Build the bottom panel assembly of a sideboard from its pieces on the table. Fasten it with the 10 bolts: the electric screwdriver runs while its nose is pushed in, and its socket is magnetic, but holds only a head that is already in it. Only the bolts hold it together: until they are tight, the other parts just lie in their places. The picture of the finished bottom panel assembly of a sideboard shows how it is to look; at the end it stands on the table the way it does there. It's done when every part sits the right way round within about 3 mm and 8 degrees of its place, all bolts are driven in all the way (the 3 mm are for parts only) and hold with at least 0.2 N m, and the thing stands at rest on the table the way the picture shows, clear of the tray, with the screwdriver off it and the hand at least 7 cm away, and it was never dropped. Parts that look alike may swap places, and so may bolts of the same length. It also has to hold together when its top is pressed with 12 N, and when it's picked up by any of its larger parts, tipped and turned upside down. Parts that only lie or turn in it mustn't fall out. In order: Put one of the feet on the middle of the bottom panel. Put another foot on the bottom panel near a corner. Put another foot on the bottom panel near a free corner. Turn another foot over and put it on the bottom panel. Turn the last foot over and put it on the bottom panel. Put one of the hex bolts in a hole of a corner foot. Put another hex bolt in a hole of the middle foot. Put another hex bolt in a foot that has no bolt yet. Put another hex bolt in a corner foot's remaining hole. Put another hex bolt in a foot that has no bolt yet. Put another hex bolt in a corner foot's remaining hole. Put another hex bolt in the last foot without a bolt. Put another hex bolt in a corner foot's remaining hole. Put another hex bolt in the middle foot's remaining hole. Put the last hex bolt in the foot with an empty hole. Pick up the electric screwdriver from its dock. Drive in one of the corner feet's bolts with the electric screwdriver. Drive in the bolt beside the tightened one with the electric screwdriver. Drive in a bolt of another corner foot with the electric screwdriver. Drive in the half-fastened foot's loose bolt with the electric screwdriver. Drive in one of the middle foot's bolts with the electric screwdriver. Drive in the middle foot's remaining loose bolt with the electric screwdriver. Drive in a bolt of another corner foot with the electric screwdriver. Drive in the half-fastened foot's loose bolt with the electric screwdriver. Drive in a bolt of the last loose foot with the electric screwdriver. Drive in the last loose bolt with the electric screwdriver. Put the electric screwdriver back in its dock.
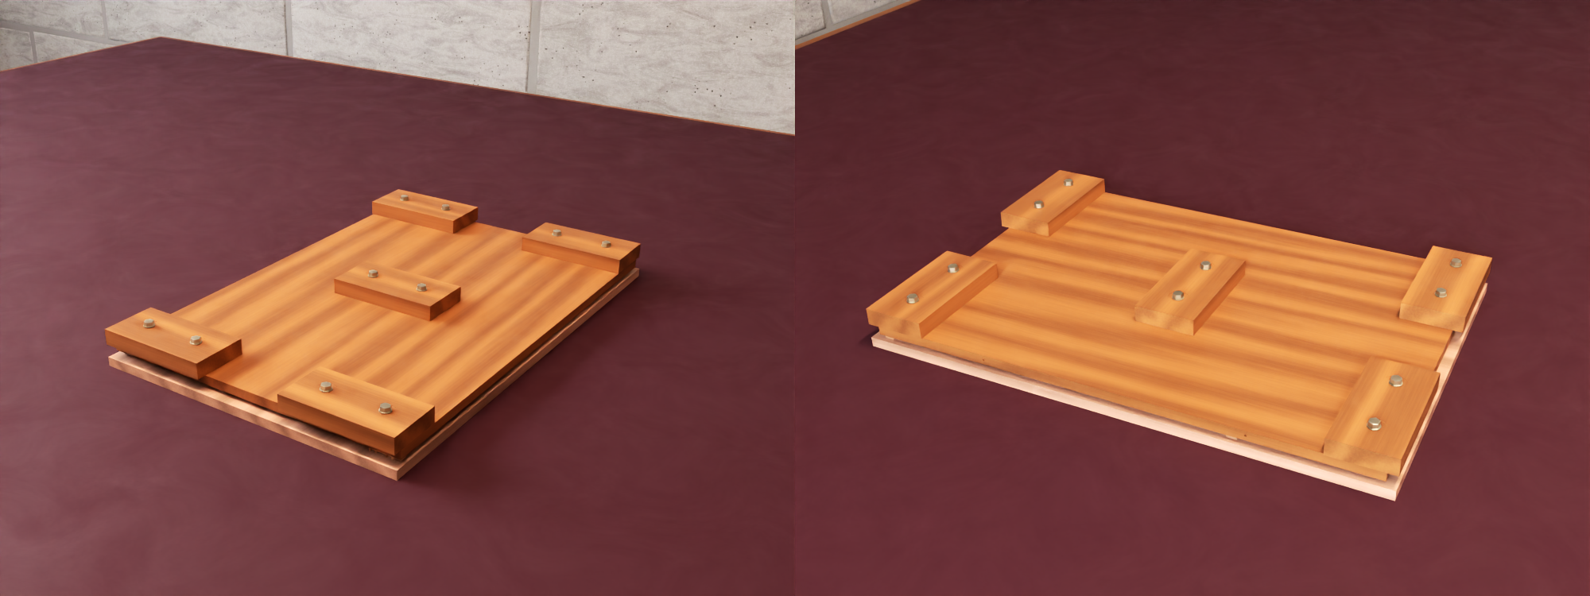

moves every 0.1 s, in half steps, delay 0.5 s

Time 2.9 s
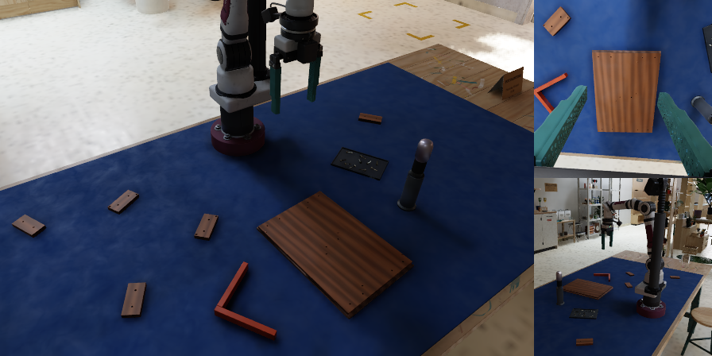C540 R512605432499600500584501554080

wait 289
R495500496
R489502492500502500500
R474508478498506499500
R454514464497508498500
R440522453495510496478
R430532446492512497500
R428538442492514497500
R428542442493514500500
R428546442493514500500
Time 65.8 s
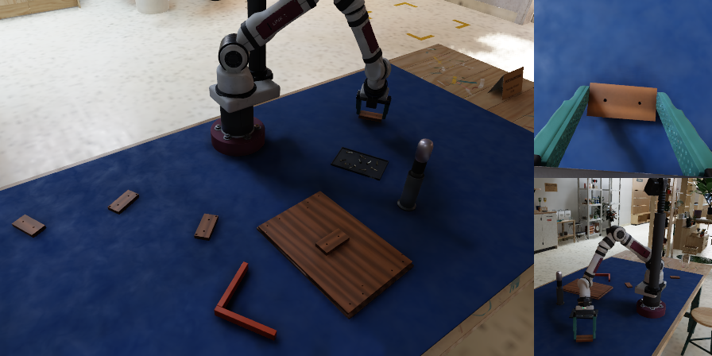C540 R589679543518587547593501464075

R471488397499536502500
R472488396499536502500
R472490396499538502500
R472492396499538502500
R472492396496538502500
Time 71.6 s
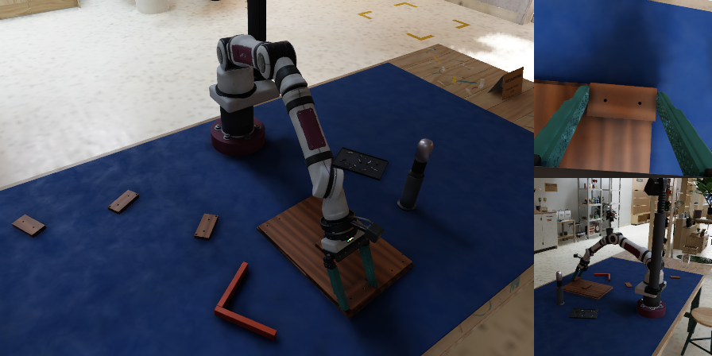C540 R545678365530587461420500440075

hold
R500502500
R500504500500500503500
R500504500
R500504500
R500504500
R500504500
hold
R500506500500500500514
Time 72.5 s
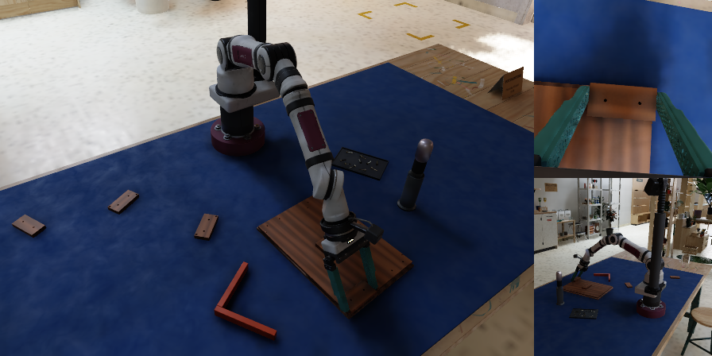C540 R545678365530587461420500440075

hold
hold
R500504500
R500500500499500502500
hold
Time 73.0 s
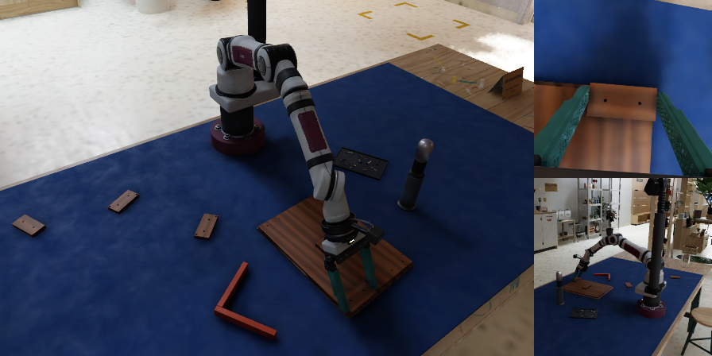C540 R545679365529587461420500440075

hold
hold
hold
hold
hold
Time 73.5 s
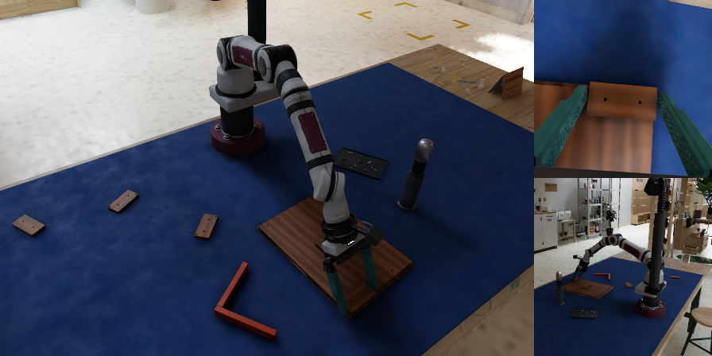C540 R545679365529587461420500440080

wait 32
R501498498500500497500
hold
R500498500
hold
hold
R500500500498500499460
R500500500498500499460
R500500500500500500460
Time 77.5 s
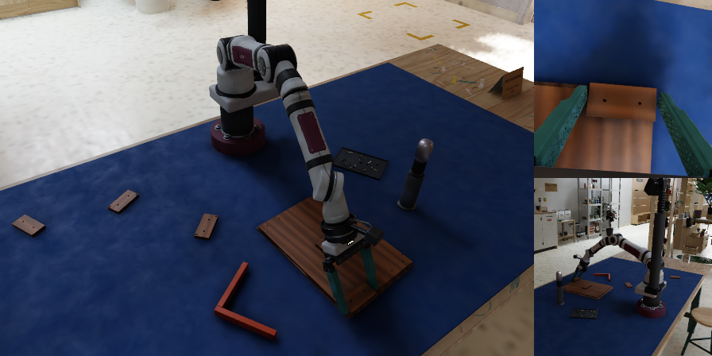C540 R545679365530587461420500440080

R500500500500500500460
R500500500500500500490
R500500500500500500490
R500500500500500500490
hold
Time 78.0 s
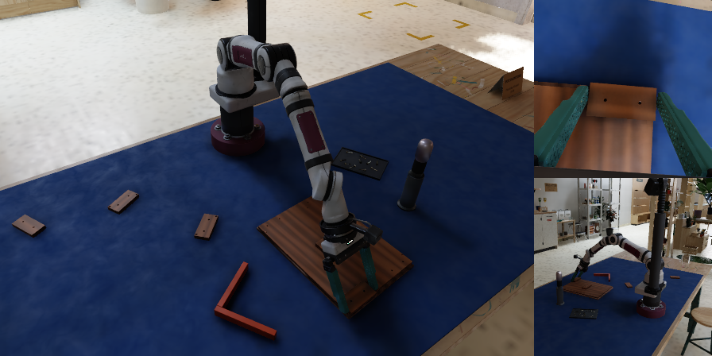C540 R545679365531586460420500440078

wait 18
R500494500
R500484500
R501478506503500500500
R499482514504498498500
R494480532505492494500
R487472558509486487500
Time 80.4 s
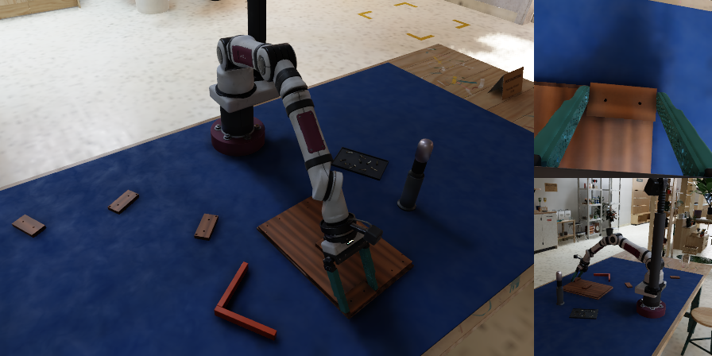C540 R545679365531586460420500440075

R480466577513484482500
R472466589510484480500
R461470590504488481500
R450478585497496483500
R438490578494502491500
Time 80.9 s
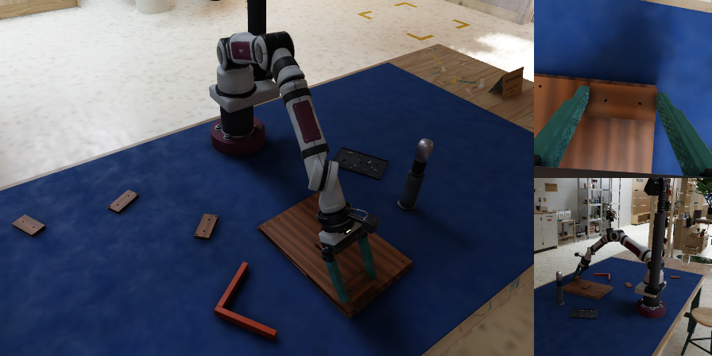C540 R544674370535586463422504437075

R425504572490506500500
R419516567490510507500
R417526566493512512500
R419536563495510516500
R425542559497510518500
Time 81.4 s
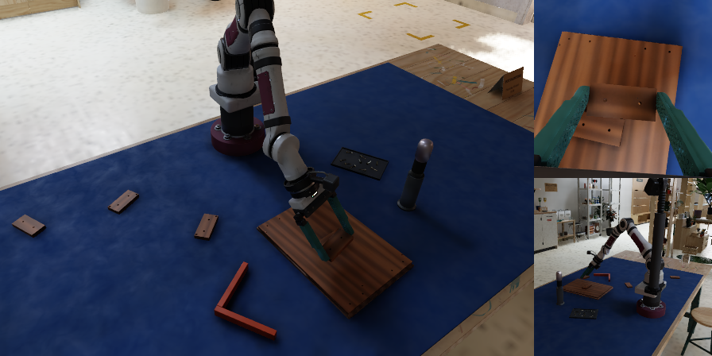C540 R536667389550581469429517431075

R440538548498508516500
R459526532501506513500
R480516517
hold
hold
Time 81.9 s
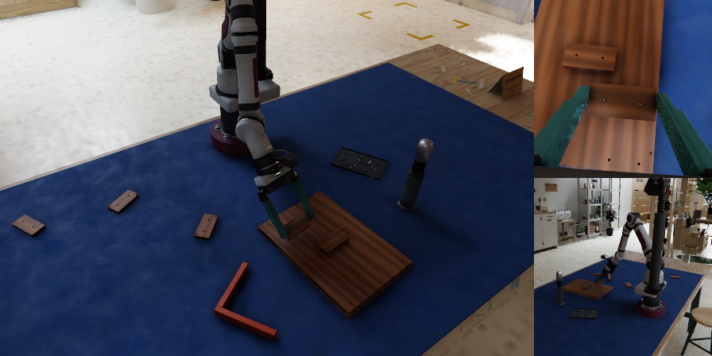C540 R514671408541581458423506436075

R498500499
hold
R500500500
hold
hold
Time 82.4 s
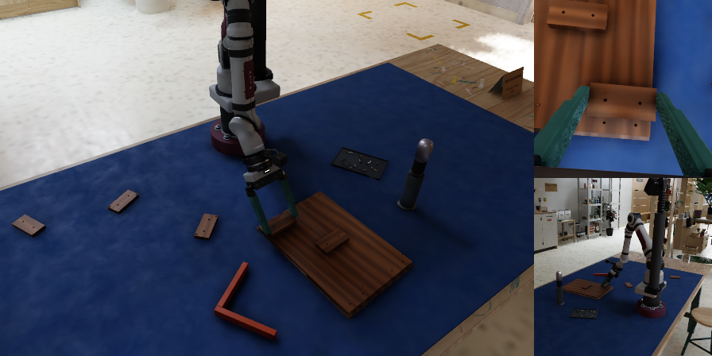C540 R507676414534583456421501439075

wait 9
R499500502
R496502505
R493502510
R488504516
R486504519
R486506519
R489504515
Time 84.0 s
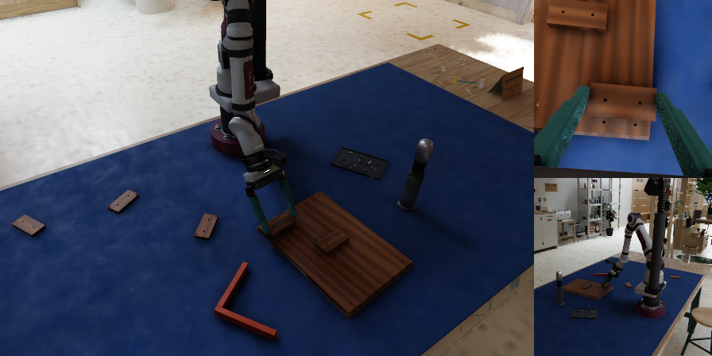C540 R507676414534583456421501439075

R494504508
hold
R500502500
hold
hold
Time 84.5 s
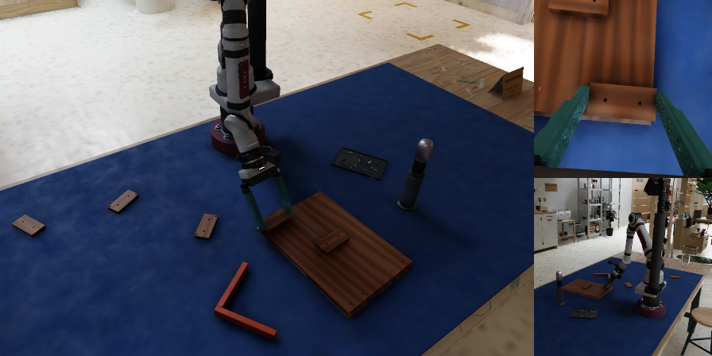C540 R504677418534583456421501439075

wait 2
R500500500497500500500
R500502500
R499502502497500500500
R499502502497500500500
R499504502497500500500
R499504502
R500504500
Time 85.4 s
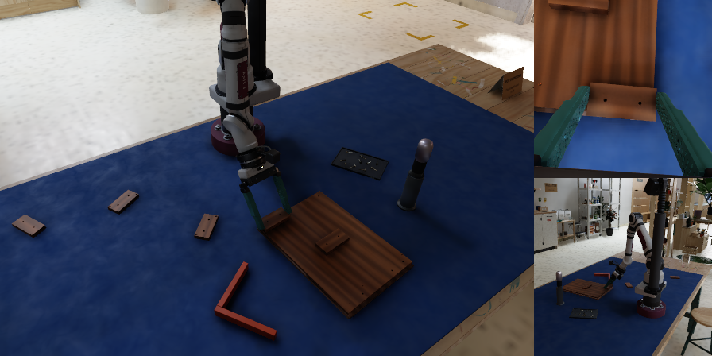C540 R504678419534583456421500439075

R500504500
R500504500
hold
R498504499499500502514
hold
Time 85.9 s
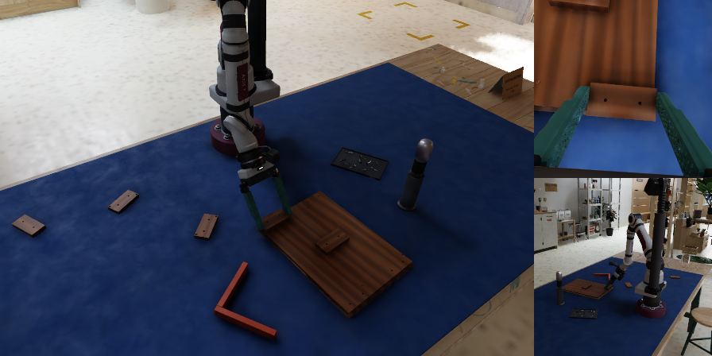C540 R503679419534582454421499439075

hold
hold
hold
hold
hold
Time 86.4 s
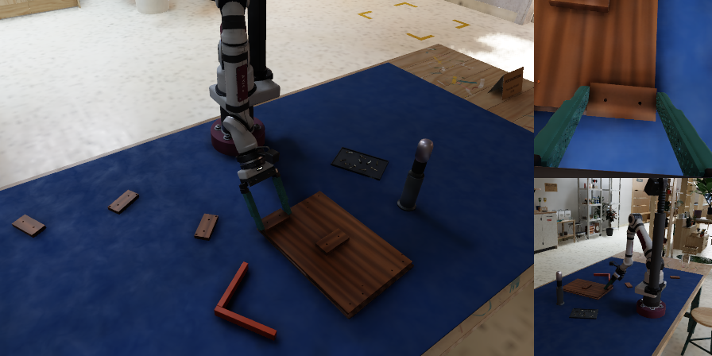C540 R503679419535582454421499439077

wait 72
R500500500
R500492500
R500482500
R496480499
R490484500500502500500
R467480501500508500500
R441474499502514501500
R417472499502518501500
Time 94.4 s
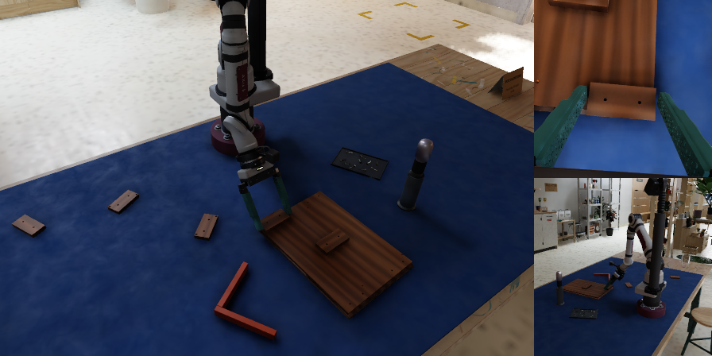C540 R503678419534582454421499439080

R404476499502522501500
R398478500502524501500
R396482500502524501500
R391484500502524501500
R391486500502526501500
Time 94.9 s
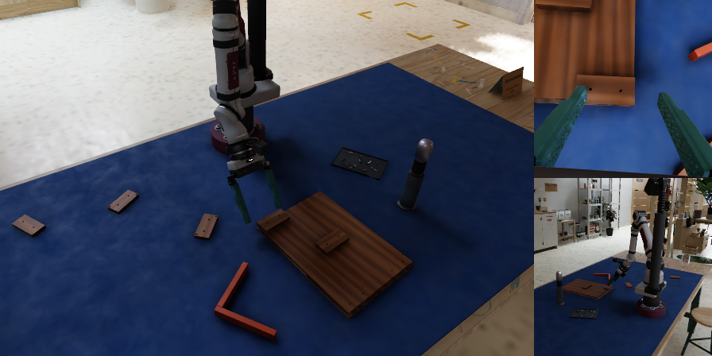C540 R494672419531582452417499444080

R392488498503526502500
R392490498503526502500
R390492498503524502500
R390492498500524503500
R390494498500526503500
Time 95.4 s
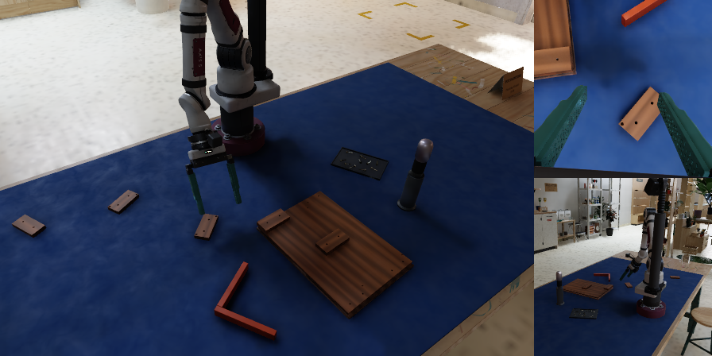C540 R468668420521583448407500462080

R390496498503526502500
R391498500503526502500
R390498498502526501500
R391500500502526501500
R390502501503526502500
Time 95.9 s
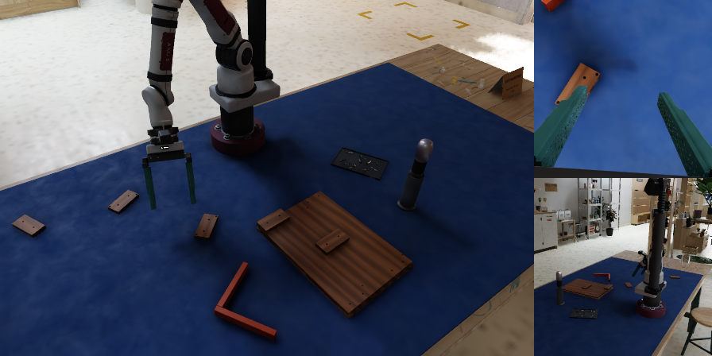C540 R441665419510583446402500482080

R390504501503524502500
R390504498502524501500
R390506498502526501500
R391508500502526501500
R391510500502526501500
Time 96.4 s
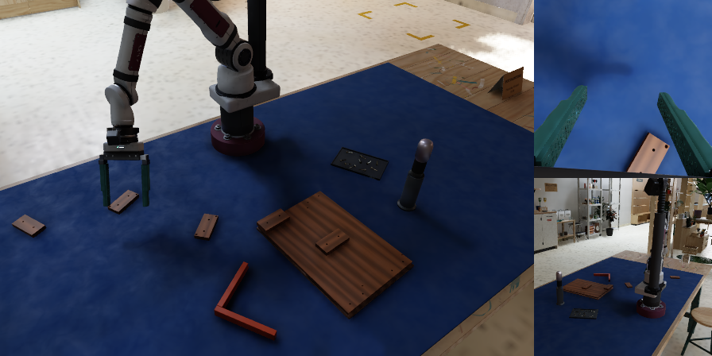C540 R413665420498585447400501504080

R391512497502524501500
R391516497502524501500
R392518498500524503500
R400520498500524503500
R407522499500522503500
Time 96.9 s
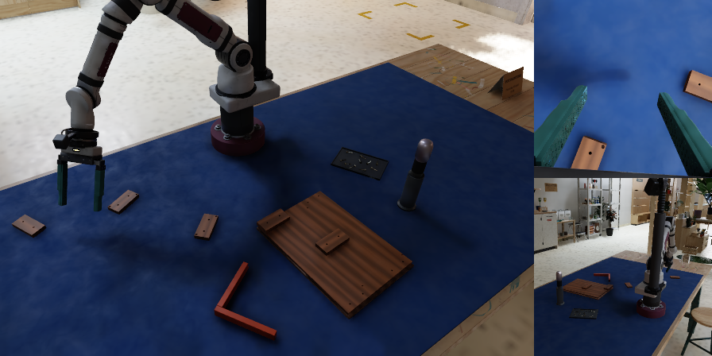C540 R385667420488586450403501525080

R431520499500518503500
R457514501499512502500
R478508499
hold
hold
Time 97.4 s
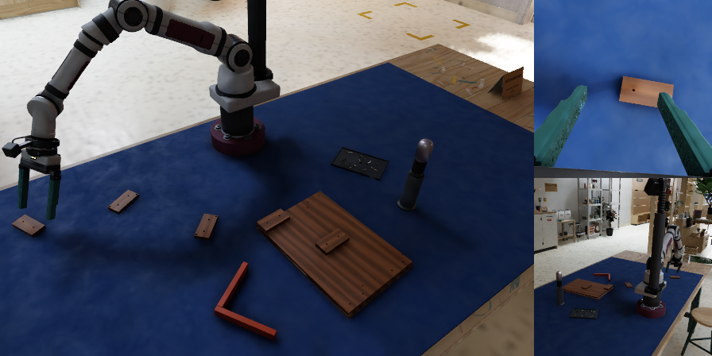C540 R359672419479587455410501544080

hold
hold
R500500500
hold
hold
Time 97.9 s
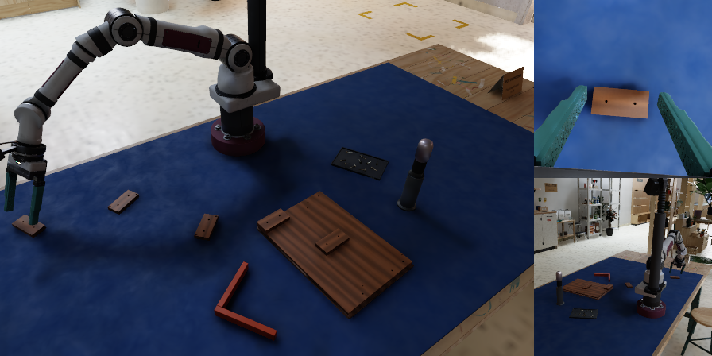C540 R351674419475586456413501550080

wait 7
R500502500
R500506500
R501514498
R501524498
R500528500
R500526500
R500522500
R500518500
R500514500
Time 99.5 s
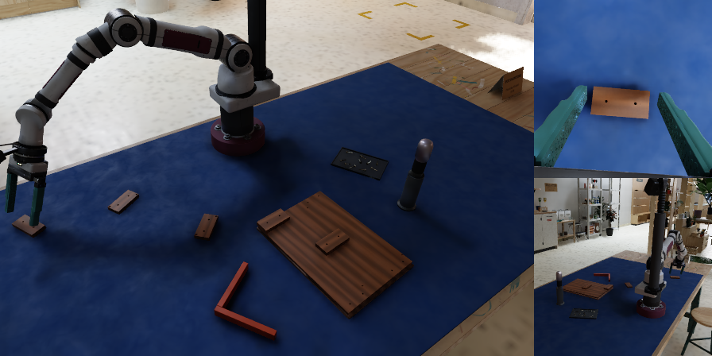C540 R351676419475586456414501550080

R500508500
hold
hold
R500500500500500500460
R500500500500500500460
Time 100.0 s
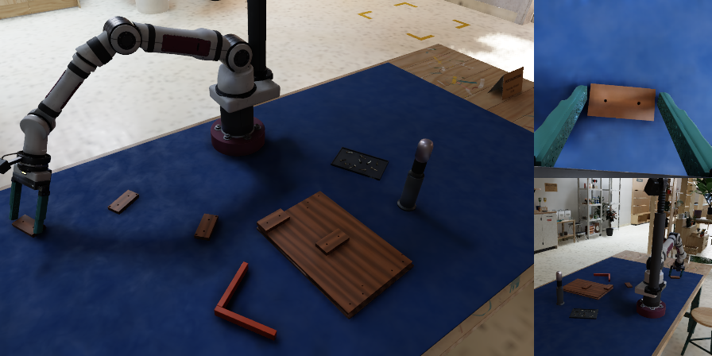C540 R351682419475586456413501550080

R500500500500500500460
R500500500502500501490
R500500500500500500490
R500500500500500500490
hold
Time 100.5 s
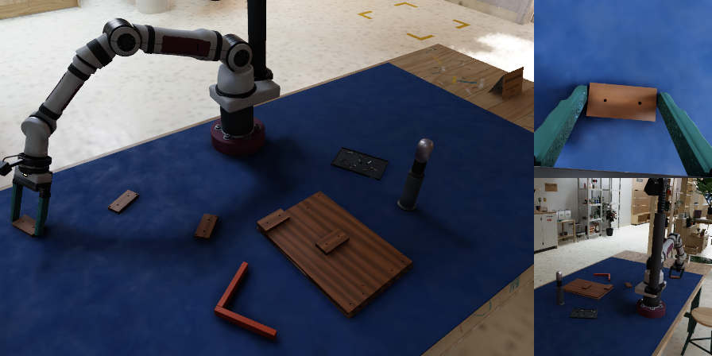C540 R351683419475586456413501550079

hold
hold
hold
hold
hold
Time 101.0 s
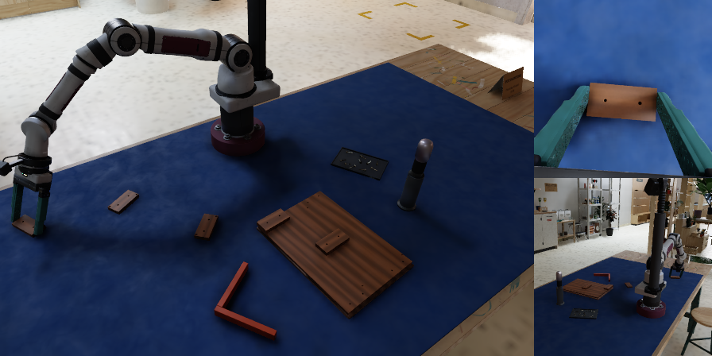C540 R351683419475586456413500550075

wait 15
R500496500
R500488500
R501480498
R509482494500498500500
R522486487500496500500
R544484470500490500500
R564478457501486498500
R579478449501484498500
R589480446500482497500
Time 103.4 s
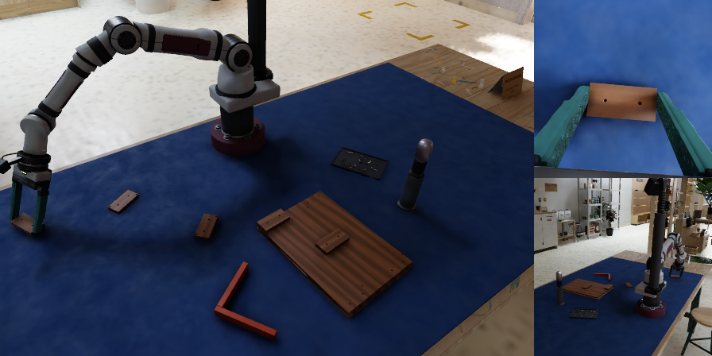C540 R351681419475586456414500550075

R592482446498480499500
R593482447498480499500
R594484450501482498500
R594486453501482498500
R598490455500480497500
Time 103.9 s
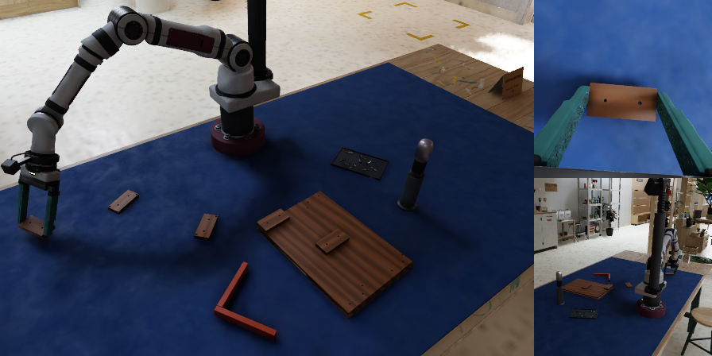C540 R363676411478586454410500543075

R596490457498480499500
R596492457498482499500
R598492458498482499500
R600492459501480498500
R600492462501480498500
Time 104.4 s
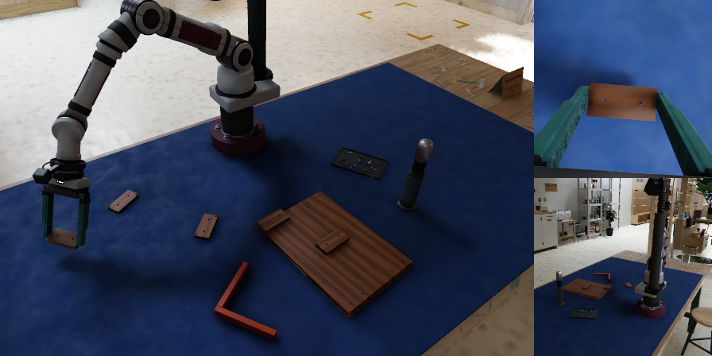C540 R387671398486586452404499528075

R600494464500482497500
R600496464498482499500
R601496467498482499500
R601496470500482497500
R602496473500482497500
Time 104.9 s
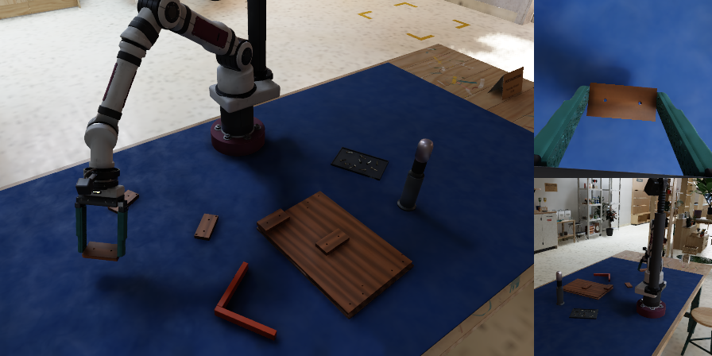C540 R412669387494586450401499511075

R603498474501480498500
R604500477500482500500
R605500478498482499500
R604502480498482499500
R603502481500480497500
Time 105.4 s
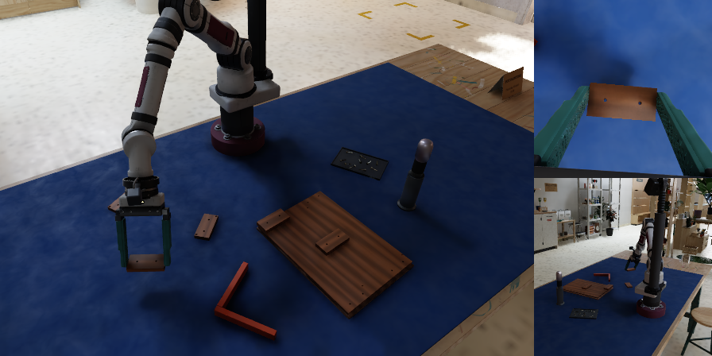C540 R438668378502586449400500496075

R605502482500480497500
R606502484500482497500
R607504486500482500500
R606506491500482500500
R606506491498482499500
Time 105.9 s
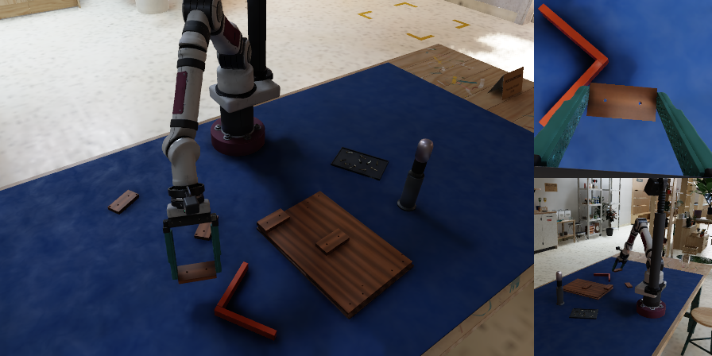C540 R465668372510586450402499480075

R606508494500480497500
R605512495500480497500
R607512496498482499500
R606514498498482499500
R603516498500482500500
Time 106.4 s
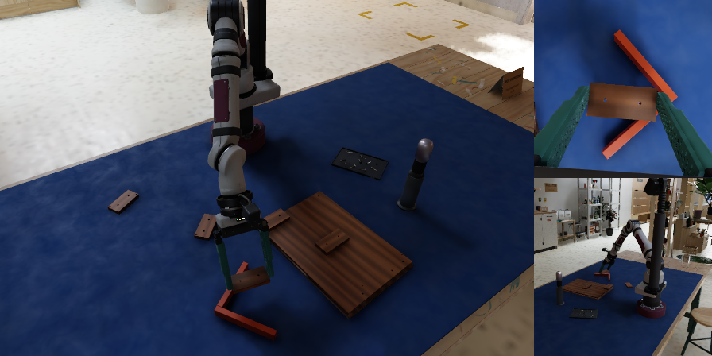C540 R492669369518586453407499464075

R596518501501482498500
R585518503500484497500
R559514504500488497500
R533508502498494499500
R513504499
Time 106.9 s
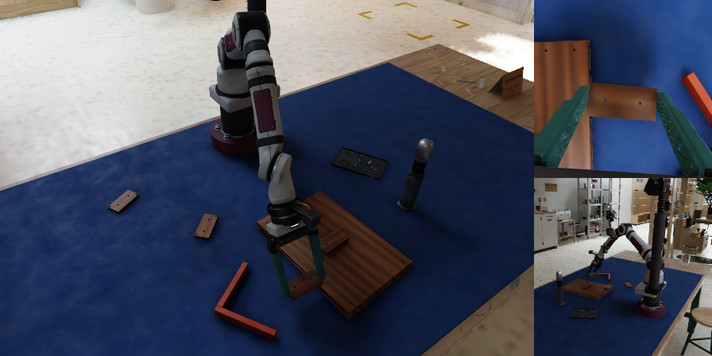C540 R519673368525586456414499449075

hold
hold
hold
R500500500
hold
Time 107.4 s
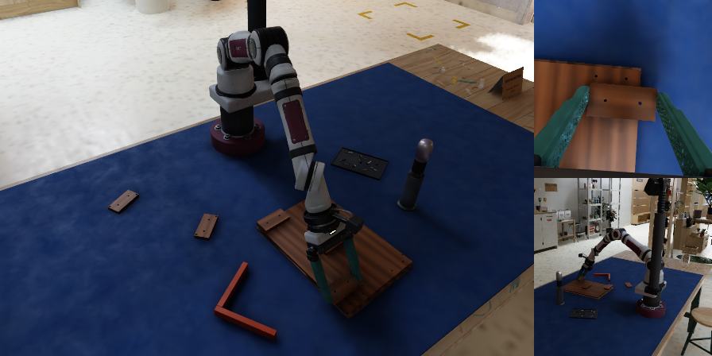C540 R538676369531586459420500440075

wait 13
R504500498
R509500494
R516502492
R524504488
R527504487
R524504488
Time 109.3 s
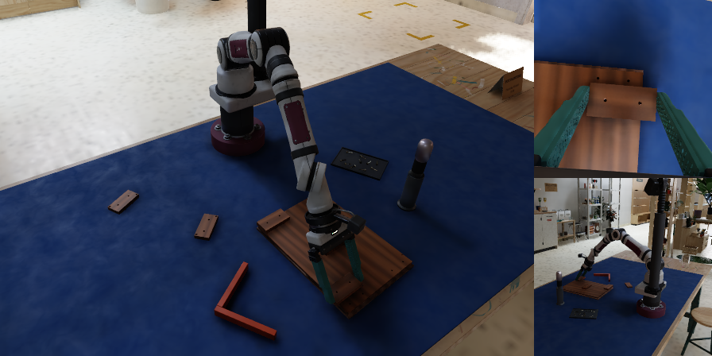C540 R538677368531586459420500440075

R517502490
R509504494501500498500
R504502498
hold
hold
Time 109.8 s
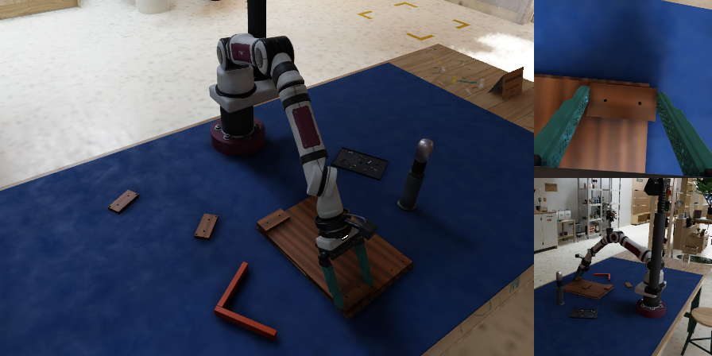C540 R543678366531586459420500440075

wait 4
R500502500502500501500
hold
R500502500502500501500
R500504500
R500504500
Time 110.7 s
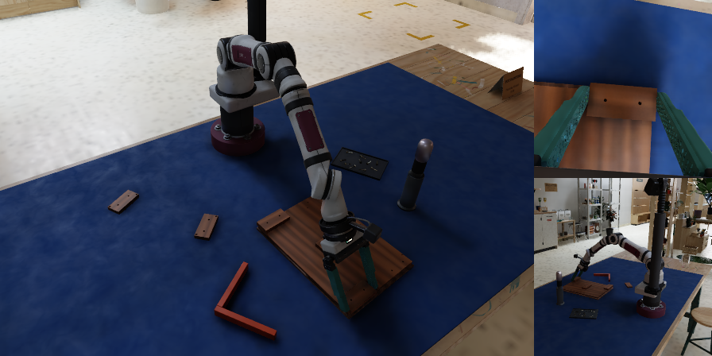C540 R545678365531586460420501440075

R500504500
R500504500
hold
R500502500499500502514
hold
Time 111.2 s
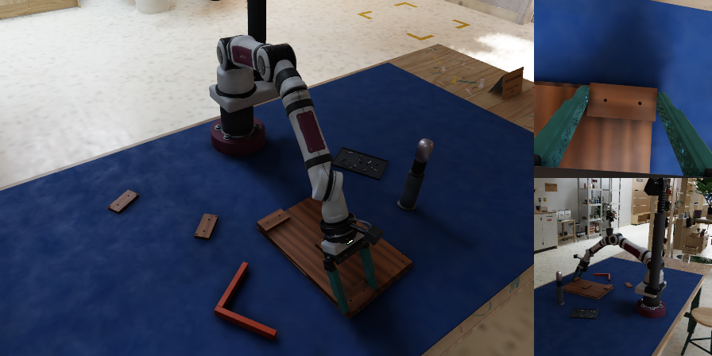C540 R545679365531587461420501440075

hold
R500502500500500500500
hold
hold
hold
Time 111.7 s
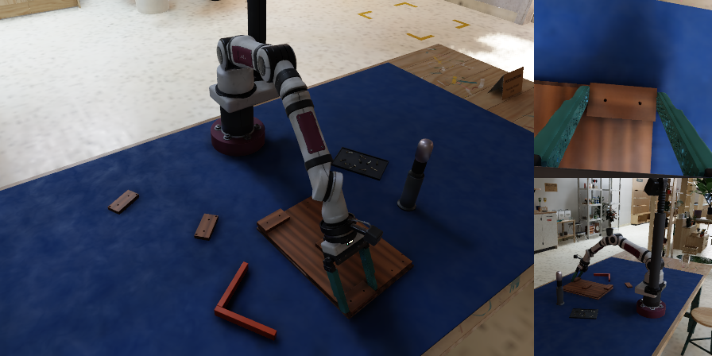C540 R545679365530587461420501440075

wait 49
R500498500
R500498500498500499500
hold
hold
hold
R500500500500500500460
R500500500500500500460
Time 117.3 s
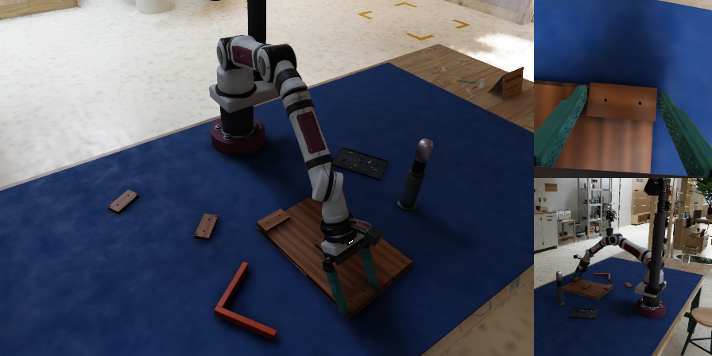C540 R545679365530587461420500440080

R500500500500500500460
R500500500500500500460
R500500500500500500490
R500500500500500500490
R500500500500500500490
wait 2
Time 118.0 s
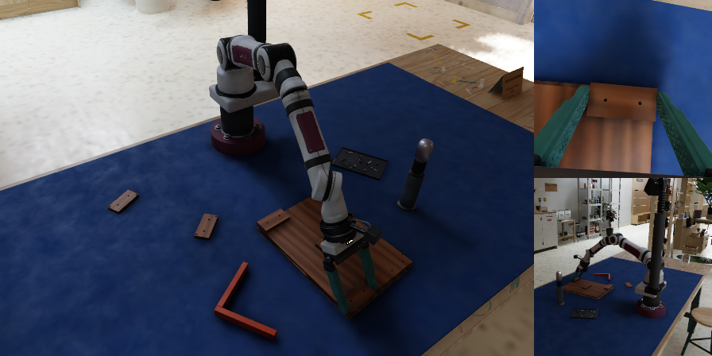C540 R545679365531586460420500439075

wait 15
R500498500
R502490501
R502480501
R500478507503498500500
R495482516503494500500
R490478540506484499500
R486474564508474499500
R480472585508468499500
R477476595508466496500
R473484602506466495500
